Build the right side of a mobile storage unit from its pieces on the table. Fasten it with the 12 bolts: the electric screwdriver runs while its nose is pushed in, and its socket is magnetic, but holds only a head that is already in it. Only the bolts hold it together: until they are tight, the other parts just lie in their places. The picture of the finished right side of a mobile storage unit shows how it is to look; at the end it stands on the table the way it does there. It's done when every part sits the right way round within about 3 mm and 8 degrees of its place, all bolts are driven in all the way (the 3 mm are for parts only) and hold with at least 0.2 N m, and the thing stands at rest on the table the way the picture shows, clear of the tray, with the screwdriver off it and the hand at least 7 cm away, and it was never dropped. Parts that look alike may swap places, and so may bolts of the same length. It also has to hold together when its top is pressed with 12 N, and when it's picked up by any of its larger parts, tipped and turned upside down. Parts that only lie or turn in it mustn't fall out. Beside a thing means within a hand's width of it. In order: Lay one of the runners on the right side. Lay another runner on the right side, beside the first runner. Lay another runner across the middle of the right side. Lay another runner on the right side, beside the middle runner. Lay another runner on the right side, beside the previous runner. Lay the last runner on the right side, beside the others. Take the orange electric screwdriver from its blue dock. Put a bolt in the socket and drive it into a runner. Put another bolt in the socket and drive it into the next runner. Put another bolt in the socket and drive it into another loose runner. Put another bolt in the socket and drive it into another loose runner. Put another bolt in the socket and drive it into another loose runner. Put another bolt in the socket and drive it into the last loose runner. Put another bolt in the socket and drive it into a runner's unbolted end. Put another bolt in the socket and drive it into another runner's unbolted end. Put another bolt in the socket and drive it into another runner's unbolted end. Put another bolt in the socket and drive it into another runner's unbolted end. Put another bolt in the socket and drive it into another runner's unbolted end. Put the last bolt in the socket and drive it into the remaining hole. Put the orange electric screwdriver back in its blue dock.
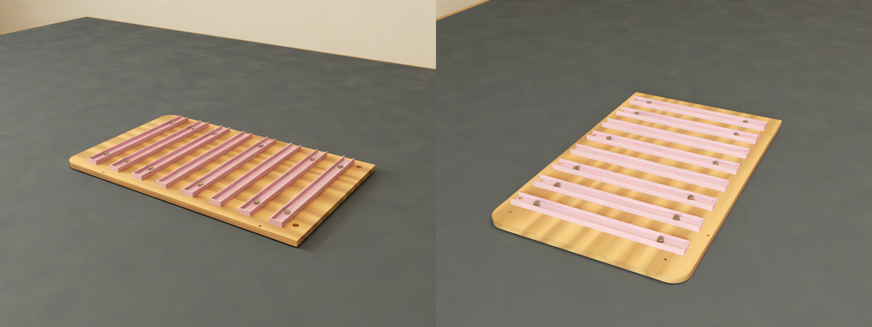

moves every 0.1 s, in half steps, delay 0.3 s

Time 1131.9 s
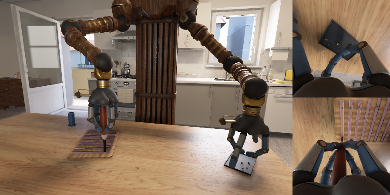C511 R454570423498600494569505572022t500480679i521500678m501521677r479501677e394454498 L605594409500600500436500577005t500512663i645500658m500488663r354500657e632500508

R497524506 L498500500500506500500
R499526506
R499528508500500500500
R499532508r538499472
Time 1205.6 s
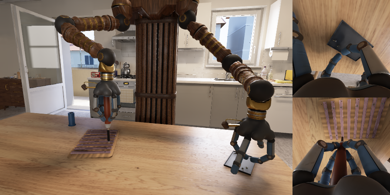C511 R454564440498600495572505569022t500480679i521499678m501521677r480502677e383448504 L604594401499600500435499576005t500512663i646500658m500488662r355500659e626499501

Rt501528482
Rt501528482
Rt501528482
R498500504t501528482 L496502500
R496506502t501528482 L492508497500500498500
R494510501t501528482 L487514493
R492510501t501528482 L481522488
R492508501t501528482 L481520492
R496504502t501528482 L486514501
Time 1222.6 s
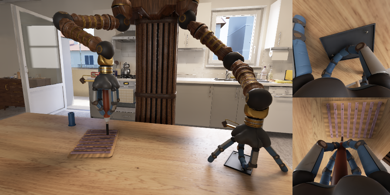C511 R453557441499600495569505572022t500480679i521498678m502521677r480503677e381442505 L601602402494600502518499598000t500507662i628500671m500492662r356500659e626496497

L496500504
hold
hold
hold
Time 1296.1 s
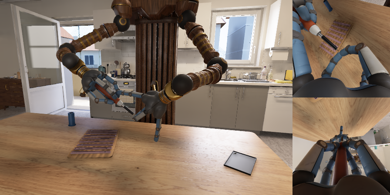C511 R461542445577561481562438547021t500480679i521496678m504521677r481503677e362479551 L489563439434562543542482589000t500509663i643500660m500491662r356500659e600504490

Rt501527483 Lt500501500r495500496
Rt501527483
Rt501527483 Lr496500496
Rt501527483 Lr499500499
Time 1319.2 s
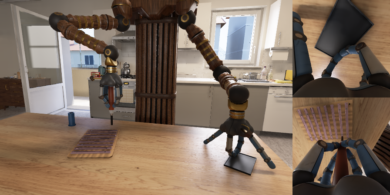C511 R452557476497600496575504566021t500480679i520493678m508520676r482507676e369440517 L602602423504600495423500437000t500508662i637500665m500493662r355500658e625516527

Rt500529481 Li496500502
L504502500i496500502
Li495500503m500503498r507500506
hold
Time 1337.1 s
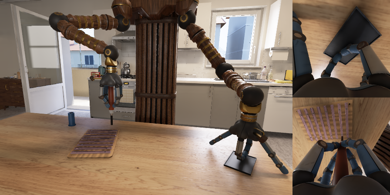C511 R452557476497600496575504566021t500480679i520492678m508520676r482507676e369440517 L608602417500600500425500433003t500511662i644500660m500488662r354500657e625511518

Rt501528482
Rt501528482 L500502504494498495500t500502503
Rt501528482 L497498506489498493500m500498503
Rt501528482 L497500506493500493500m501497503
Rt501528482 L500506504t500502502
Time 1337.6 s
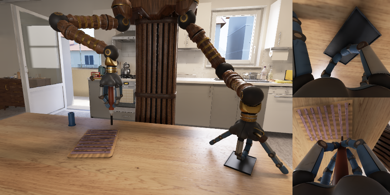C511 R452557476497600496575504566021t500480679i520492678m508520676r482507676e369440517 L608602417500600500426500433003t500511662i644500660m500489662r354500657e625512519

Rt501528482 Lt500502502
Rt501528482 Lt500496501i502500498m500504501
Rt501528482 Lt500495500m500505500
Rt501528482 L500506504498500500500t500495500
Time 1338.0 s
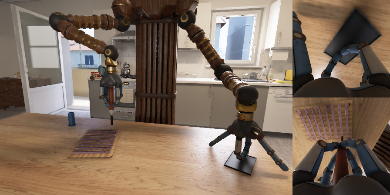C511 R452557476497600496575504566021t500480679i520492678m508520676r482507676e369440517 L608602417504600495426500433004t500512663i644500660m500488663r354500657e625513521

Rt501528482 L500506504t500499500m500502499r501500501
Rt501528482i459505469 Lt500499499i499500501m500503498r505500504
Rt501528482 Li496500503r507500506
Rt501528482 Li495500504r507500506
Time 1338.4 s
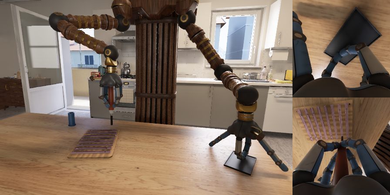C511 R452557476497600497575504566021t500480679i520492678m508520676r482507676e369440517 L608602417504600495426499433000t500507662i643500660m500492662r353500657e625514522

Rt501528482 L500504502i495500504r507500506e503496492
Rt501528482 Li494500504r507500506
Rt501528482 L500502502i495500504r508500506
Rt501528482 Li496500503
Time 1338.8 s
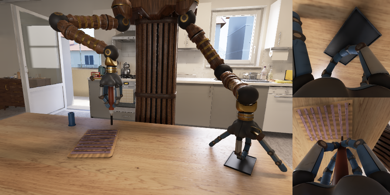C511 R452557476497600496575504566021t500480679i520492678m508520676r482507676e369440517 L608602417503600495426500433000t500507662i638500664m500492662r355500658e625513521

Rt501528482 Li496500503
Rt501528482i459506469 L500500502i499500500r508500506
Rt501528482
Rt501528482 Li499500500
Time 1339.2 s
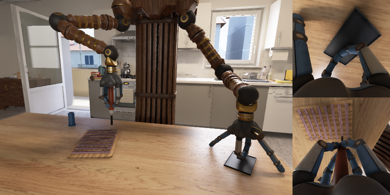C511 R452557476497600497575504566021t500480679i520492678m508520676r482507676e369440517 L608602417503600496426500433000t500507662i634500668m500492662r356500659e625513521

Rt501528482 Li496500502r508500506
Rt501528482 Li494500503
Rt501528482
Rt501528482
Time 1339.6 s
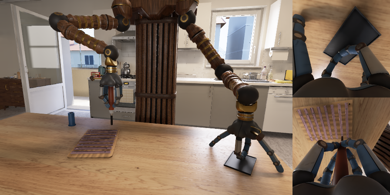C511 R452557476497600496575504566021t500480679i520492678m508520676r482507676e369440517 L608602417503600496426500433000t500507662i630500670m500492662r357500659e625513521

Rt501528482
Rt501528482
Rt501528482
Rt501528482
Rt501528482
Rt501528482
Rt501528482
Rt501528482
Rt501528482
Rt501528482
Rt501528482
Rt501528482
Rt501528482
Rt501528482
Rt501528482
Rt501528482 Lm499503498
Rt501528482
Rt501528482
Rt501528482
Rt501528482
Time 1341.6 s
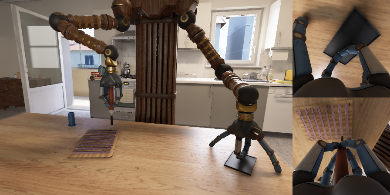C511 R452557476497600496575504566021t500480679i520492678m508520676r482507676e369440517 L608602417503600496426500433000t500507662i626500671m500492662r357500660e625513521

Rt501528482
Rt501528482
R500494498500502498500t501528482 L502498500
R503492494501504494500t501528482 L502496502
R503490486499506486500t501528482 L502490502
R506486480498510480500t501528482 L500482502
R504482474496514474500t501528482 L496468504498502500500r506500505
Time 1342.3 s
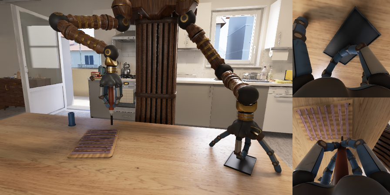C511 R452557475499600497575503566021t500480679i520492678m508520676r482507676e368441518 L608602417503600496426500433000t500507662i626500671m500492662r358500660e625513521

R505480470496516472500t501528482 L492456505500506500500r505500504
R505482468497516470500t501528482e476522544 L481460506502514504500r506500504e513488493
R507482468497516470500t501528482 L467474507503526508500r507500505
R505480468497516470500t501528482 L457484508503532510500r507500504
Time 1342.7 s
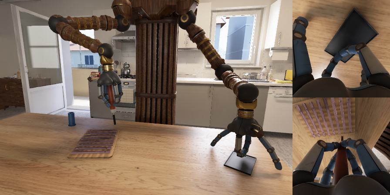C511 R454554469515599495580491559021t500480679i520492678m508520676r482507676e362444526 L607597417503600495425499434000t500507662i626500671m500492662r364500665e627513523

R507480468499516468500t501528482 L451486508503534510500
R505484470501516468500t501528482 L451486510503534510500e504488480
R507484470501514470500t501528482 L453486510503534512500
R507484470501514470500t501528482 L455486510503534512500
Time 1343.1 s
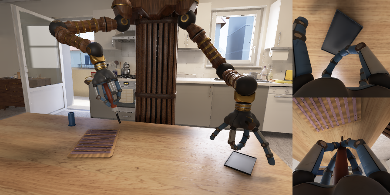C511 R457550461539592490583470548020t500480679i520492678m508520676r482507676e358451536 L598591419496600497412495454000t500507662i626500671m500492662r373500671e628511522

R507484470501514470500t501528482 L455486512503534512500
R507484470503514468500t501528482e510556525 L455486512503532512500
R509484471503514468500t501528482 L455486510501532512500m500503498e500488478
R507484470503512470500 L455486510501534514500
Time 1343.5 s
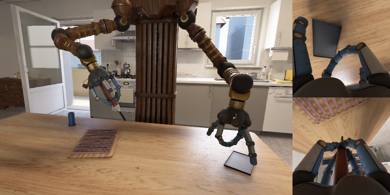C511 R458547454555582487579453539020t500480679i520492678m508520676r482507676e357462544 L589589420488599501404489475000t500507662i626500671m500492662r374500671e629510519

R504486474502510472500 L455486510499534514500
R504490480502510478500 L453486510499532514500
R503492488501506486500 L453486510499532514500
R502494496501502494500 L455486510497532516500e496492480
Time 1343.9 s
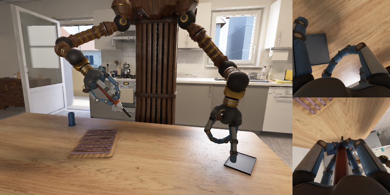C511 R461543447572568483569434531020t500480679i520492678m508520676r482507676e361475549 L578586422480598506402479501000t500507662i626500671m500492662r374500671e629508516

Ri459507469 L455486510497532516500
L455486510497532516500
R500498504t501528482 L453486510495532516500
Rt501528482 L453488510495530516500
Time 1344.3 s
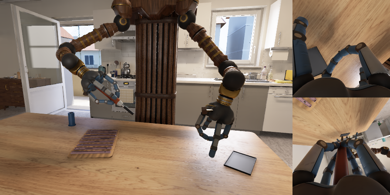C511 R461542444577561481564428527020t500480679i520492678m508520676r482507676e362479550 L566583424470595510410469529000t500507662i626500671m500492662r374500671e628507513

Rt501528482 L455488512494530518500
Rt501528482 L455486512492530517500e491494483
Rt501528482r535492474 L453486510492530517500
Rt501528482 L453488510492530517500
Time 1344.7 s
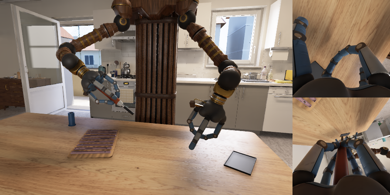C511 R461542445577561481564428527020t500480679i520492678m508520676r482507676e362479550 L556580426463592514422461548000t500507662i626500671m500492662r374500671e626507511

Rt501528482i459508470 L453488512490530517500
Rt501528482 L453486512490530517500m501502498
Rt501528482 L455488512490528519500
Rt501528482 L455488510488528519500t500498499m501503498
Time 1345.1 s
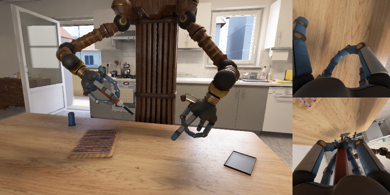C511 R461542445577561481564428527020t500480679i520492678m508520676r482507676e362479550 L544577428455587519444456570000t500507662i626500671m500492662r374500671e623507509

Rt501528482 L453486510488528519500m500503498e485498483
Rt501528482 L453486510488528519500
Rt501528482 L455488512488526519500
Rt501528482 L455488512488526521500
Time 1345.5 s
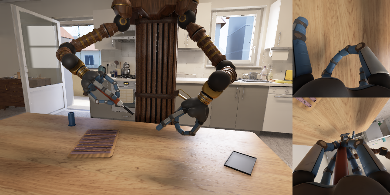C511 R461542445577561481564428527020t500480679i520492678m508520676r482507676e362479550 L535575430448583522465456583000t500507662i626500671m500492662r374500671e620507507

Rt501528482 L457488510486526521500
Rt501528482 L457488510484526521500
Rt501528482 L455486508484524521500
Rt501528482 L453486508486524521500e479498482
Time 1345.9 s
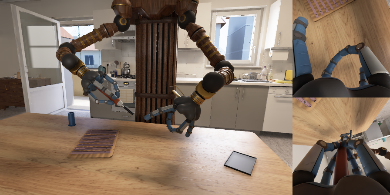C511 R461542445577561481564428527020t500480679i520492678m508520676r482507676e362479550 L524572432441577526490461591000t500507662i626500671m500492662r374500671e616509505

Rt501528482 L455490510484524521500
Rt501528482 L455488512484524521500
Rt501528482 L455486512486522521500
Rt501528482 L455490510488518517500
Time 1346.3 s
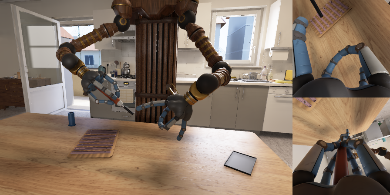C511 R461542445577561481564428527020t500480679i520492678m508520676r482507676e362479550 L512569434435569530516474595000t500507662i626500671m500492662r374500671e612509503

Rt501528482 L455492510491514513500
Rt501528482 L455494512493508507500e477496484
Rt501528482 L455496512498504504500
Rt501528482 L465496511
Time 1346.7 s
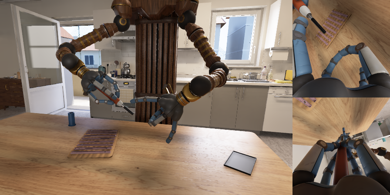C511 R461542445577561481564428527020t500480679i520492678m508520676r482507676e362479550 L503567436431564534532485594000t500507662i626500671m500492662r374500671e606510500

Rt501528482 L473498510
Rt501528482 L485498507
Rt501528482
Rt501528482
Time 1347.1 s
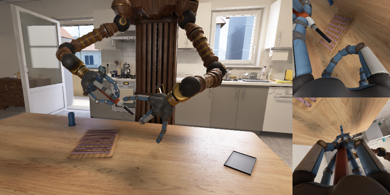C511 R461542445577561481564428527020t500480679i520492678m508520676r482507676e362478550 L493567438430563535535488593000t500507662i626500671m500492662r374500671e603510499

Rt501528482
Rt501528482i459509470
Rt501528482
Rt501528482
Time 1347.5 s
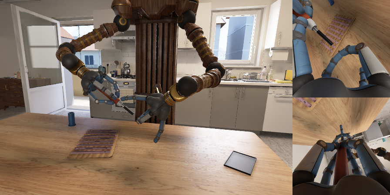C511 R461542445577561481564428527020t500480679i520492678m508520676r482507676e362478550 L492567438430563535535488593000t500507662i626500671m500492662r374500671e602510499

Rt501528482
Rt501528482
Rt501528482
Rt501528482r535491474
Rt501528482
Rt501528482 Lt500498498
Rt501528482
Rt501528482
Rt501528482
Rt501528482
Rt501528482
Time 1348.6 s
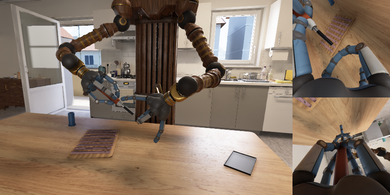C511 R461542445577561481564428527020t500480679i520492678m508520676r482507676e362478550 L492567438430563535535488593000t500507662i626500671m500492662r374500671e602510499

Rt501528482
Rt501528482
Rt501528482
Rt501528482
Rt501528482
Rt501528482
Rt501528482
Rt501528482
Rt501528482
Rt501528482
Rt501528482
Rt501528482
Rt501528482m491461470
Rt501528482
Rt501528482
Rt501528482
Rm492461470
Lm499503498
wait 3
Lm500503498
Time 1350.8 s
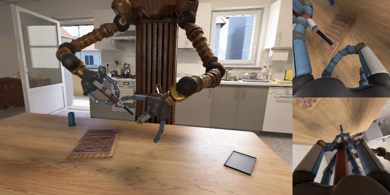C511 R461542445577561481564428527020t500480679i520492678m508520676r482507676e362478550 L492567438430563535535488593000t500507662i626500671m500492662r374500671e602510499

hold
hold
hold
hold
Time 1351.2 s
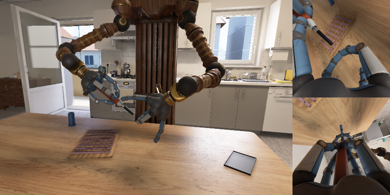C511 R461542445577561481564428527020t500480679i520492678m508520676r482507676e362478550 L492567438430563535535488593000t500507662i626500671m500492662r374500671e602510499

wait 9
Li501500500r499500500
L496494504498500500500t500499499i503500499m500502498r497500499
L492490505498498500500i504500498m500501499r496500498
Ri459510469 L485486507i505500497r495500497
L481484508498498502500i506500496r494500496
L481486506i507500496m500501500r493500496
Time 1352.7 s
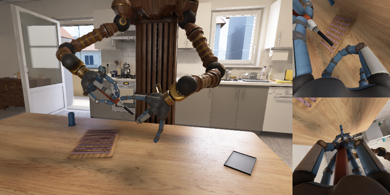C511 R461542445577561481564428527020t500480679i520492678m508520676r482507676e362478550 L491566439430563534534488593000t500507662i629500670m500492662r371500670e602511499

L488490505t500499500i506500496r494500496
L494490503t499500500i504500497r496500497
L498492504i505500496r495500496
L498494504
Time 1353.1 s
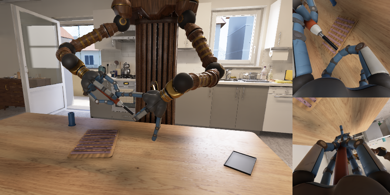C511 R461542445577561481564428527020t500480679i520492678m508520676r482507676e362478550 L487563440430563533534489594000t500507663i637500665m500492663r363500665e601511499

L498494504r493500494
Ri459510470 L498494502
L498494502i502500498r498500498
Lm501500500
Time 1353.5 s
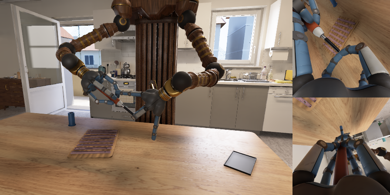C511 R461542445577561481564428527020t500480679i520492678m508520676r482507676e362478550 L486562440429563533534489594000t500508663i641500662m500492663r359500662e601511499

hold
L500498504m501500499
hold
hold
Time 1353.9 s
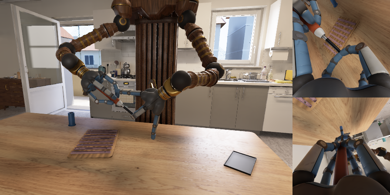C511 R461542445577561481564428527020t500480679i520492678m508520676r482507676e362478550 L486561440429563533534489594000t500508663i640500663m500492663r361500664e601511499

hold
L500498502
hold
L504502500
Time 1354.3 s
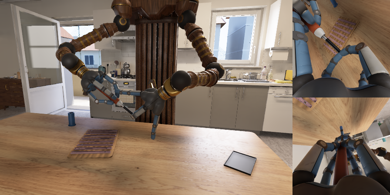C511 R461542445577561481564428527020t500480679i520492678m508520676r482507676e362478550 L486561440429563533534489594000t500508662i640500663m500492662r361500664e601511499

L510506501
L514508501
L514506501e505494494
L512506499m499501500
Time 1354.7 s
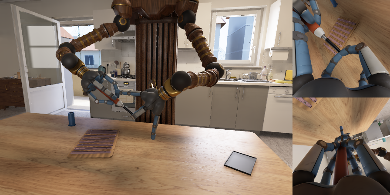C511 R461542445577561481564428527020t500480679i520492678m508520676r482507676e362478550 L486562440429563533534489594000t500508662i640500663m501492662r361500664e601511499

L512506499
L508504503
hold
hold
